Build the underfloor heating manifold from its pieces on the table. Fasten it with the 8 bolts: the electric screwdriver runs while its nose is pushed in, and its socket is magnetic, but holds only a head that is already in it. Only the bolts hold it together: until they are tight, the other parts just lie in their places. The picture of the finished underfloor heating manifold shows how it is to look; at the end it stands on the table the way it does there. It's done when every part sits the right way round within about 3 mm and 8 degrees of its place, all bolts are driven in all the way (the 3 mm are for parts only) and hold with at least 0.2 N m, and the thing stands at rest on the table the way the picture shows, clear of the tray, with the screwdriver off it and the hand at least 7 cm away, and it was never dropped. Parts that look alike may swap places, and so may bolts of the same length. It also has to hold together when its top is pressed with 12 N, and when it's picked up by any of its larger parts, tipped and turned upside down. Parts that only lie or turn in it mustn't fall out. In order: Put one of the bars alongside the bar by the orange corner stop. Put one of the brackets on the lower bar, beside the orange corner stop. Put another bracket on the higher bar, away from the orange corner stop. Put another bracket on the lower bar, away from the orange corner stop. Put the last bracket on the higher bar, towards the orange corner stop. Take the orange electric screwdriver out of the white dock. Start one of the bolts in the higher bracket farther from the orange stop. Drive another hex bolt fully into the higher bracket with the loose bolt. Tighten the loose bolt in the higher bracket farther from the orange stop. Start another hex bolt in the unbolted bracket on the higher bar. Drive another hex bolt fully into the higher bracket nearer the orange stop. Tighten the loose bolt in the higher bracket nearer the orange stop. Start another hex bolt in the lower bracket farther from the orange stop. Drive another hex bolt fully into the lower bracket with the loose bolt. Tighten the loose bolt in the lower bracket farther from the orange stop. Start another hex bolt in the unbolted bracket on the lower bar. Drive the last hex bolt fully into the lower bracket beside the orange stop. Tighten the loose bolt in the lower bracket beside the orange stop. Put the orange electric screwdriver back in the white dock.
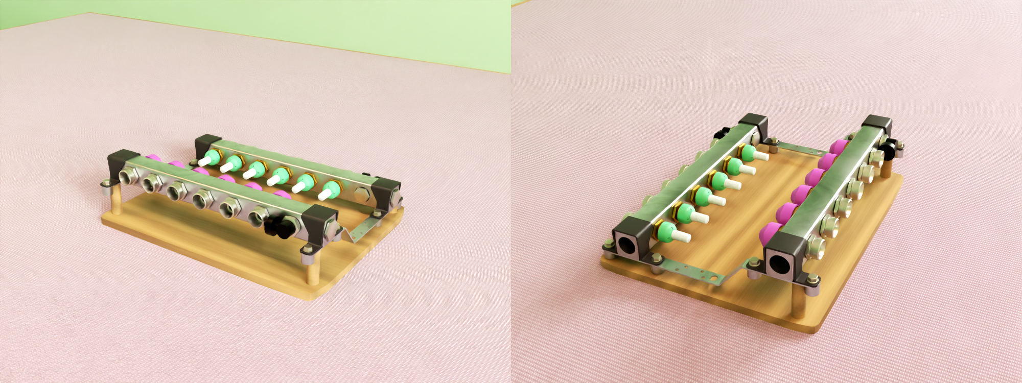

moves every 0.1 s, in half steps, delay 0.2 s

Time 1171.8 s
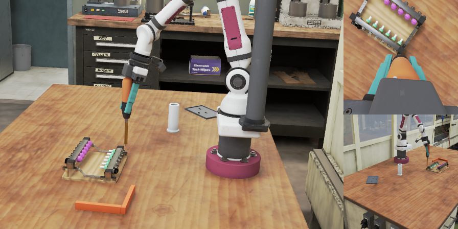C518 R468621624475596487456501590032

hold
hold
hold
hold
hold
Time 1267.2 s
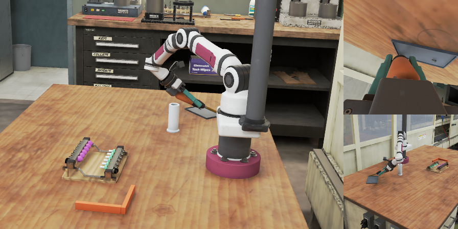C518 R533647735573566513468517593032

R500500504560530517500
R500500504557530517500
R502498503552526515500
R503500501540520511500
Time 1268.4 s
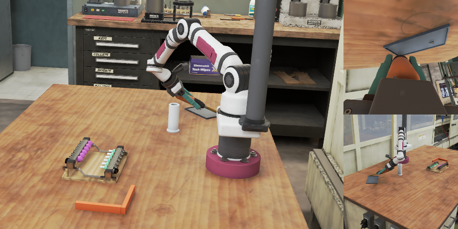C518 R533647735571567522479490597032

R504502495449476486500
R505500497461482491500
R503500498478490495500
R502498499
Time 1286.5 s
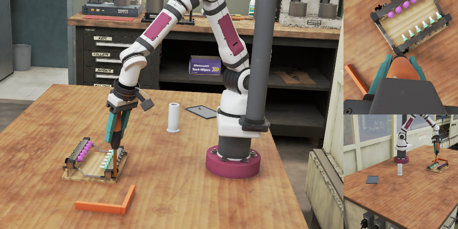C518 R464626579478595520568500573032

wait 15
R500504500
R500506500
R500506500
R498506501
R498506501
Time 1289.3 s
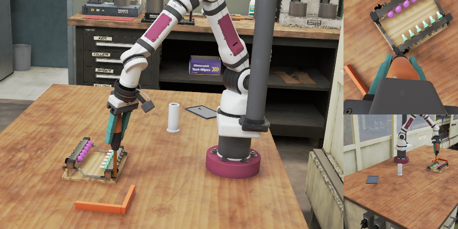C518 R464627579478595520568500573032

hold
R500504500
hold
R500502500
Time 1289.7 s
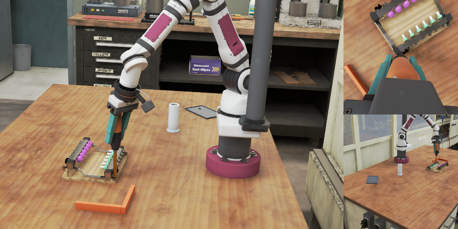C518 R464627579478595521568500573032

R500500500
R500498500
hold
hold
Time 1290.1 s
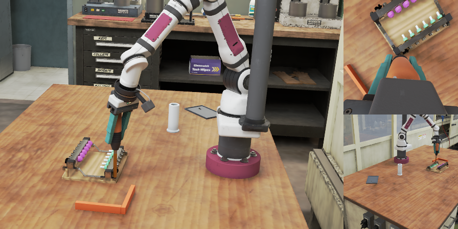C518 R464627579477595521568500573032

hold
hold
hold
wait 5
R500500500500498500500
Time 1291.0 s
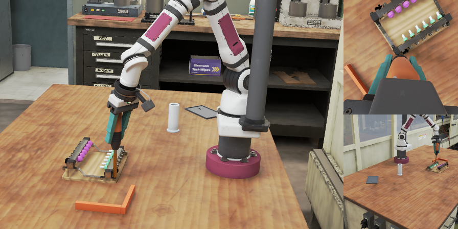C518 R464627579477595521568500573032

R499498498500494500500
R499496498500492500500
R500496500500492500500
R500494500
R500492500500502500500
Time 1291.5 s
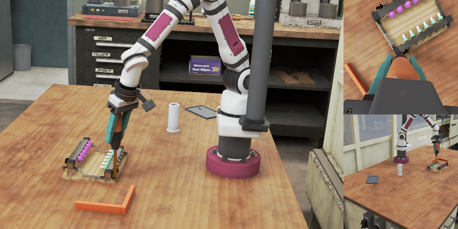C518 R464627579477595520565500576032

R500492500
R500494500500504500500
R500494500
R500496500
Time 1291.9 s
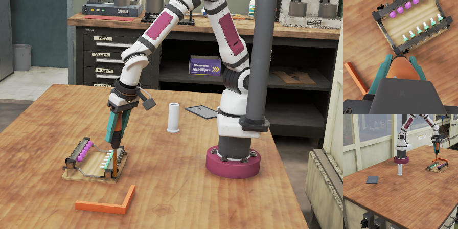C518 R464626579477595520565500576032

hold
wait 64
R500496500
R500490500
R499480503
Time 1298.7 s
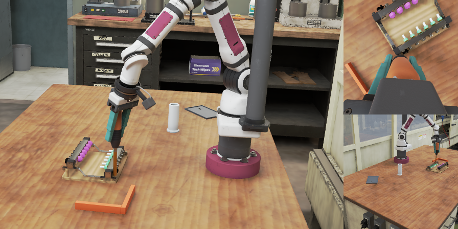C518 R464625579477595520566500575032

R497470507
R487466517498502501500
R476468533500506500500
R465472554500508500500
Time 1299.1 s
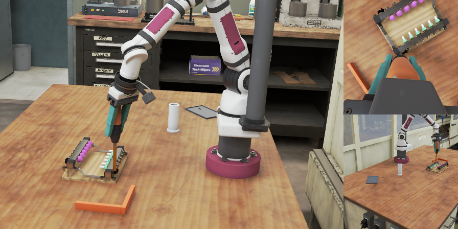C518 R463620580477595519566501575032

R454478575501510502500
R450484591501512502500
R451488600503512501500
R456490604503512501500
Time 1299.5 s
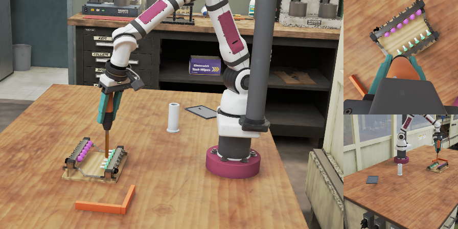C518 R454616594479596520571501570032

R464494606503512501500
R473496608503512501500
R479496611503512501500
R485498613503512501500
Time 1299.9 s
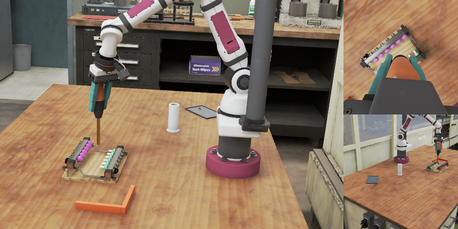C518 R446615616481596522577501564032

R490500614503512501500
R495500614503512501500
R498498611501512502500
R504500610503512501500
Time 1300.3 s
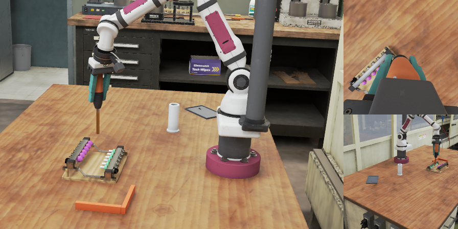C518 R444615639483596524582501558032

R509500610503510501500
R516502610503510501500
R521502611503512501500
R526500611503512501500
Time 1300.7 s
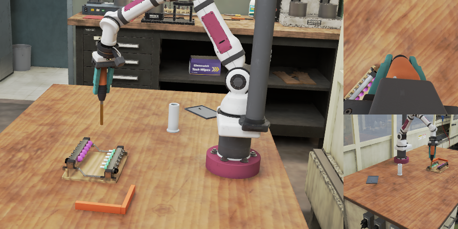C518 R446615661484596525586501551032

R534500608502510499500
R540500607502510499500
R545502604503512501500
R548504602503512501500
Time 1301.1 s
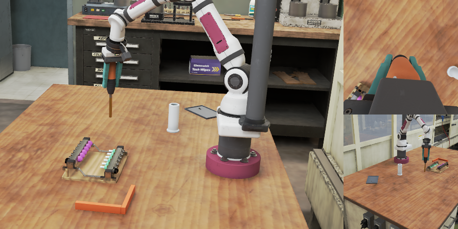C518 R452615684486596526589501545032

R552506600502510499500
R555508598502510499500
R557508594502510499500
R563508591502510499500
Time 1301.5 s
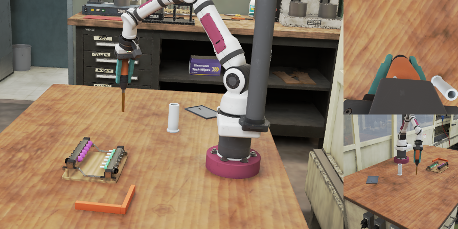C518 R462617704488596527593501538032

R569506589502510499500
R574506586503510501500
R577508584502510499500
R583510578502510499500
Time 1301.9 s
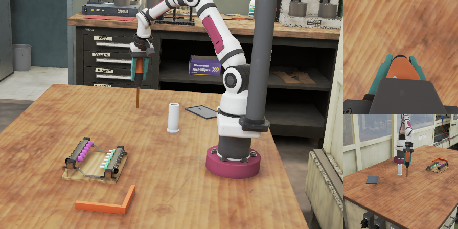C518 R476618723489595528595501532032

R587510573502510499500
R588510568502510499500
R589508565502510499500
R591508561502510499500
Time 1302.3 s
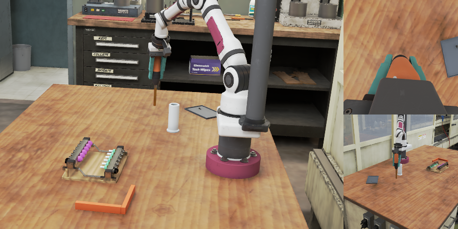C518 R493621738491595528597502525032

R595510559502510499500
R597514555502510499500
R598514553502508499500
R594514546502508499500
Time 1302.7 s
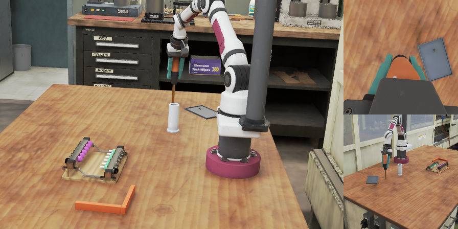C518 R512623750493595529598502518032

R587512538502508499500
R569508528502506499500
R546506518501504497500
R527502509
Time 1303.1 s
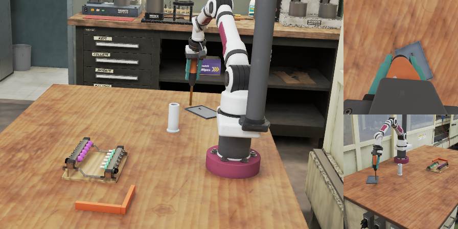C518 R529626758494595530599502514032

R512500504500502500500
R503500501
hold
hold
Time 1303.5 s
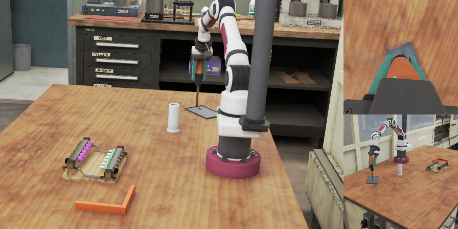C518 R533626760495595530599501512032

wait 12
R503498501
R507500503
R512504504
R515506505
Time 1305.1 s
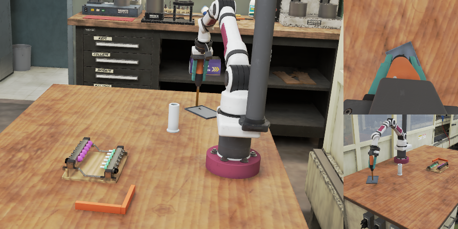C518 R533626760495595530599501512032

R515508505
R509508504
R506508501
R503506498500498500500
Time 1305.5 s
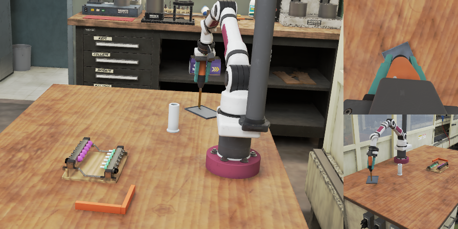C518 R536628761495595530599501512032

R507502493500488500500
R512502488499478498500
R517502482499470498500
R520500476499462498500
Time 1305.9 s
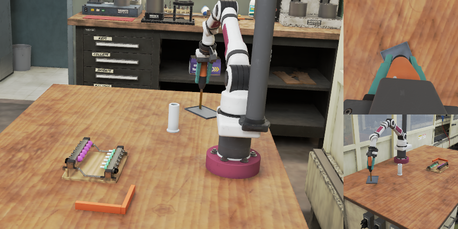C518 R537629760493595530598501520032

R524500474500458500500
R525500475500458500500
R526500477499458498500
R525500475499458498500
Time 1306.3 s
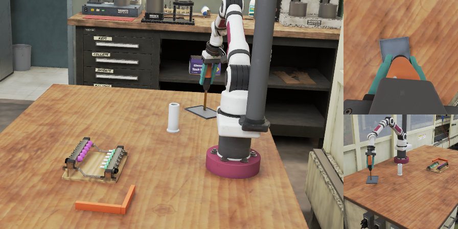C518 R542629755484595527588501547032

R524502474499456498500
R525502473497456499500
R525502473497456499500
R525502473499458498500
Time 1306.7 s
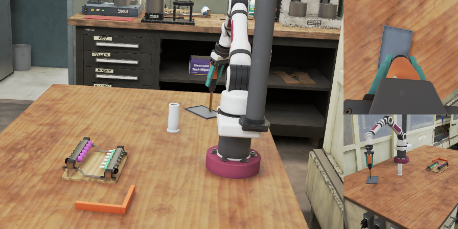C518 R547629749477595521570501571032

R525502473500458500500
R527502474500460500500
R521500480499468498500
R515500486499478498500
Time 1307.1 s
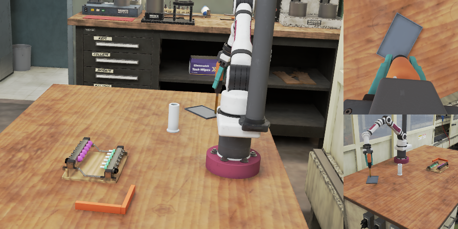C518 R552629744472595514546501589032

R507500493499488498500
hold
hold
hold
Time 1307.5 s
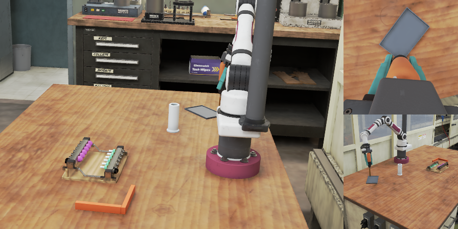C518 R554629742471595511536501593032

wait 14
R502500499
hold
R506502499
R509502499
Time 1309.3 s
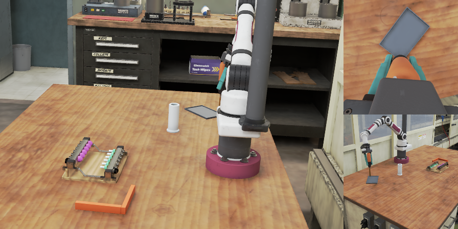C518 R554629742471595511536501593032

R511502498500508500500
R509502499500518500500
R507502500499528498500
R503500501499532498500
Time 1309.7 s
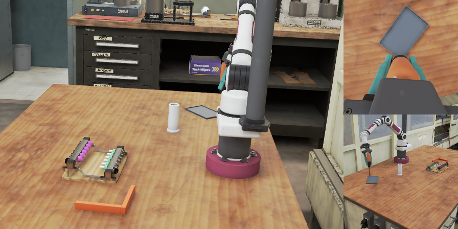C518 R556629742471595513542501591032

R501498502499526498500
R500496500499516498500
R497490499499506494500
R490486499500498488500
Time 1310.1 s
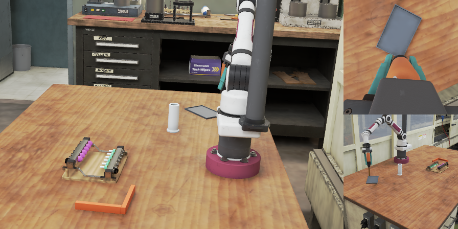C518 R556629742474595517557500582032

R471490499500492474500
R454496498503486458500
R443502495504482446500
R439508493506480440500
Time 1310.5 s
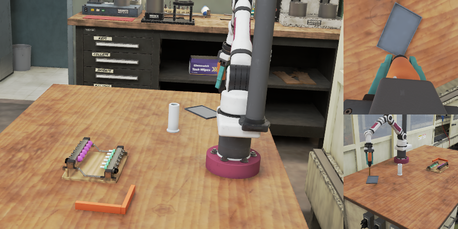C518 R551628742491598517553490584032

R438514491506480438500
R442522489506480438500
R450526488506480440500
R459528487505480443500
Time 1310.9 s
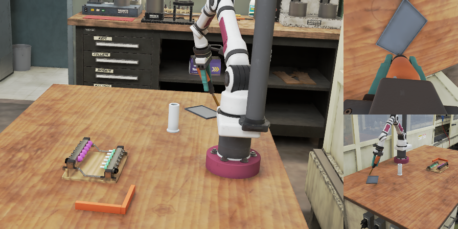C518 R540631740531592522531468590032

R469522491505484455500
R480516494505490469500
R491508496502496485500
hold
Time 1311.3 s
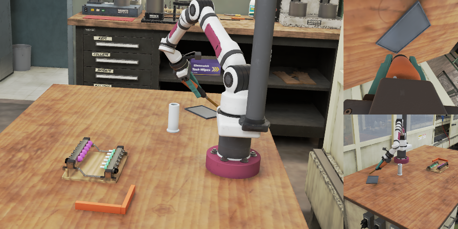C518 R533636738557577530509458590032

hold
hold
hold
hold
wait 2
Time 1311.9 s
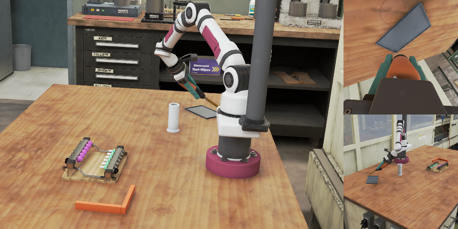C518 R533636738558575531507458590032

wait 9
R497500499
R497504499499500498500
R498510497500500496500
R497516495501498494500
R498520492503500493500
R498522492502500492500
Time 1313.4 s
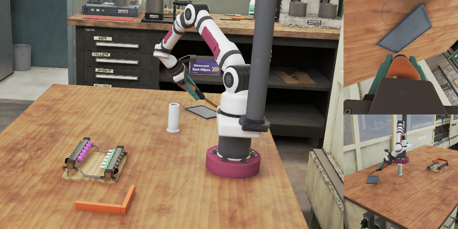C518 R533638737560574531506457590032

R498522492502500492500
R496522493502500492500
R499520494502500492500
R501518497502500492500
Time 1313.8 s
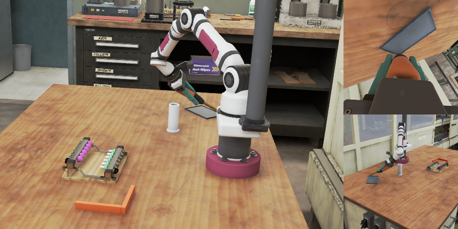C518 R532643735564570532503456590032

R502514499501500494500
R501510502501500494500
R502508499500500496500
R504506500498498497500
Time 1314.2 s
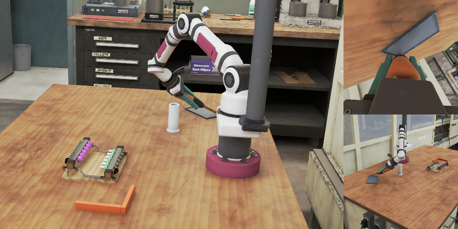C518 R532646735568566533501454589032

R504504500489496497500
R504504500474490495500
R504504500460484492500
R505504497449478489500
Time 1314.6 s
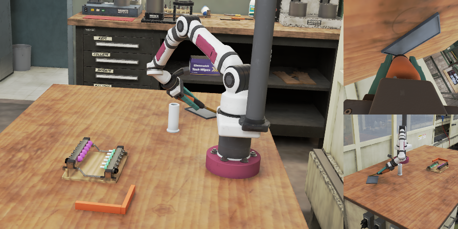C518 R533647736569565531494461592032

R502504496442474489500
R504504495441474487500
R504502495442474489500
R504502495440474490500
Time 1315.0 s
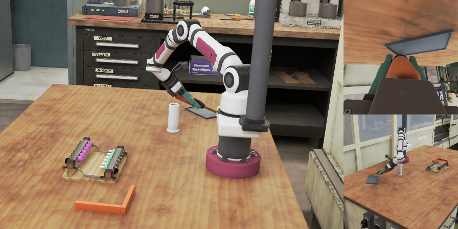C518 R533647735572567519476499597032

R502502496442474489500
R502502496449478489500
R503502498461484493500
hold
